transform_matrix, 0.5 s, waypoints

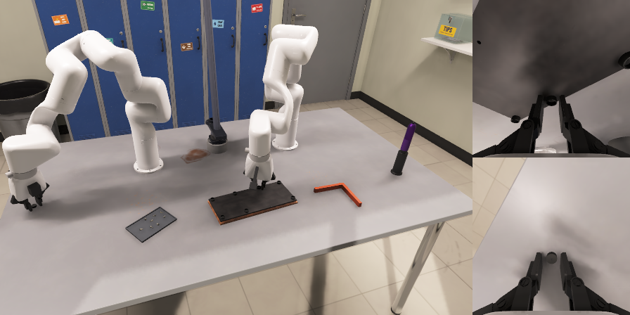R 219 -753 28, -17 -12 -98, -58 82 0, 28. L 369 67 43, -17 12 -98, -57 -82 0, 24. Camera 1318 -363 816, -80 28 -54, 32 95 2
right matrix: -0.797 -0.579 -0.171 0.219 -0.566 0.815 -0.123 -0.753 0.211 -0.001 -0.978 0.028; gripper: 0.028
left matrix: 0.802 -0.572 -0.172 0.369 -0.559 -0.820 0.122 0.067 -0.211 -0.001 -0.977 0.043; gripper: 0.024

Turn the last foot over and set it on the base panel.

right matrix: -0.797 -0.580 -0.171 0.219 -0.567 0.815 -0.121 -0.752 0.210 0.000 -0.978 0.026; gripper: 0.010
left matrix: 0.802 -0.573 -0.170 0.368 -0.560 -0.820 0.120 0.066 -0.208 -0.001 -0.978 0.043
